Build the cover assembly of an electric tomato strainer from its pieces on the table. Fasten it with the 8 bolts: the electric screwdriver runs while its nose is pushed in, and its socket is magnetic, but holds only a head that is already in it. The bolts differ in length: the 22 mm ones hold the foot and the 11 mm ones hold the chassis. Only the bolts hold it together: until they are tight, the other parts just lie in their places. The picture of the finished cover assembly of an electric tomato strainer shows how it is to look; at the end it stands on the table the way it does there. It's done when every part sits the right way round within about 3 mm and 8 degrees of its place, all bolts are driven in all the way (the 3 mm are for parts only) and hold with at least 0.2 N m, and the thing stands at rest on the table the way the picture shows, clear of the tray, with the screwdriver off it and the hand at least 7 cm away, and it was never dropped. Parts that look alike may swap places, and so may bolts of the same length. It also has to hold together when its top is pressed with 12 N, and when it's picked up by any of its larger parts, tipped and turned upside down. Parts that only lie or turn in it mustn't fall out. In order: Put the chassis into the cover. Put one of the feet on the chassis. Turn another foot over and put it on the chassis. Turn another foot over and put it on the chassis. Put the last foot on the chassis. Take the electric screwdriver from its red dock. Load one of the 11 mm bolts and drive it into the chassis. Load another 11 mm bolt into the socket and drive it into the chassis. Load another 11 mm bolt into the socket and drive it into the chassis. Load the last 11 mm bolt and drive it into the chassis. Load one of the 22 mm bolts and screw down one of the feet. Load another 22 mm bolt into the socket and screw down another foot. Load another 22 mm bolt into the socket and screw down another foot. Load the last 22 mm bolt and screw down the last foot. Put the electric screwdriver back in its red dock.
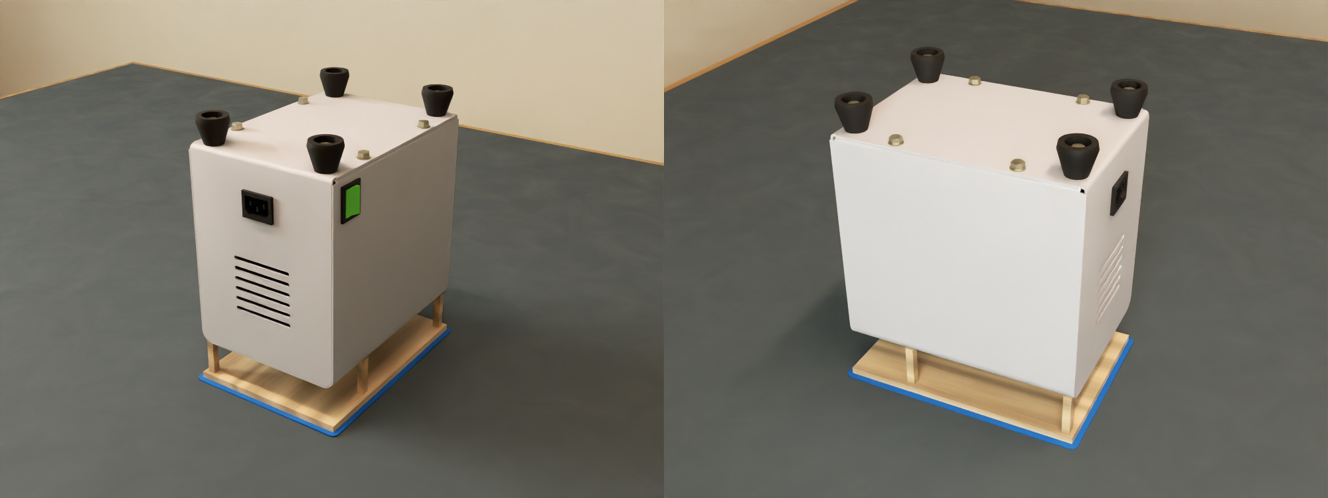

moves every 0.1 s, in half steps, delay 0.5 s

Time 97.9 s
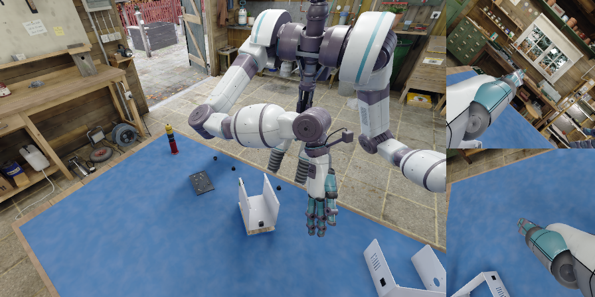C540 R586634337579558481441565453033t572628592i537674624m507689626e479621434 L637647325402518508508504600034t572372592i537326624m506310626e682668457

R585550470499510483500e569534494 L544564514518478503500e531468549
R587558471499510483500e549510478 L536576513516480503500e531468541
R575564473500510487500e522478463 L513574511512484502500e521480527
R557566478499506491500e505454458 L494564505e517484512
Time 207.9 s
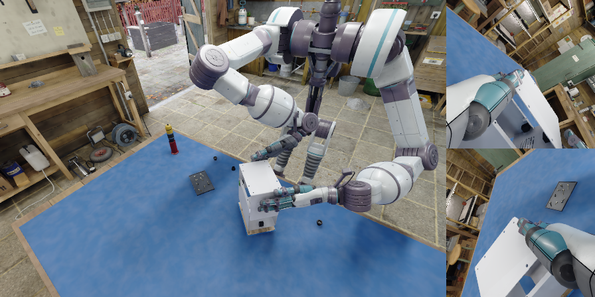C540 R541651387482530406419550532034t572628592i538677620m506689627e485565432 L546658382442513580577478559035t572372591i538323619m507310625e696659413

R503512484m502487512 L493516523
R503508484i502492508 L492514525m500513513
R503504484i502493507 L494510525
R503498484
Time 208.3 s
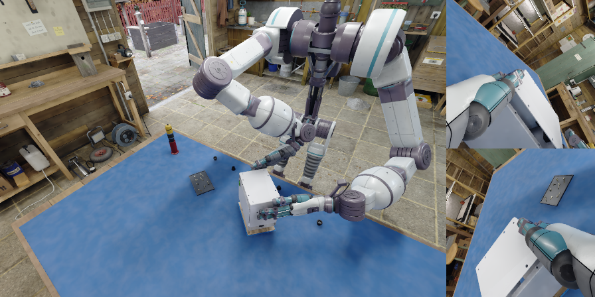C540 R541662387482530406419549532034t572628592i538677620m506689627e487573431 L546669382442513580577477559035t572372591i538323619m507310625e694662416

Ri501492508 Li500512513
Rm502488512
hold
Li499512512
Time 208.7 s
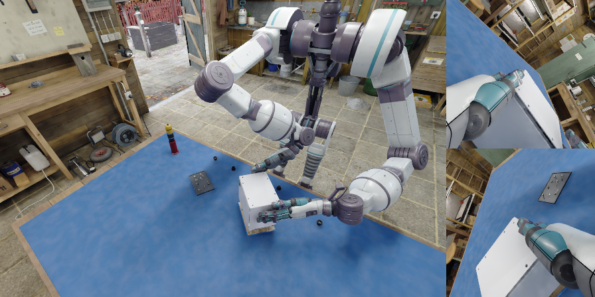C540 R542665387482530406419549532035t572628592i538677620m506689626e488574431 L546672381442512580577478559035t572372591i538323619m506310626e694663417

Ri500493508 Li499511511
Rm501488511
Rm501489511 Li499512512
Ri500493507 Lm499513513
